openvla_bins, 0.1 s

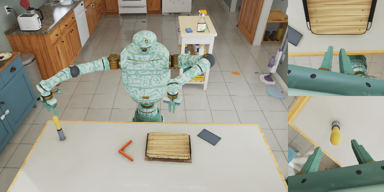R -633 109 1605, 3 80 60, 83 31 -46, 70. L 189 99 1571, 3 80 60, -95 -17 27, 16. Base. Camera 1305, -4 -80 -60

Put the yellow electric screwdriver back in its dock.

done
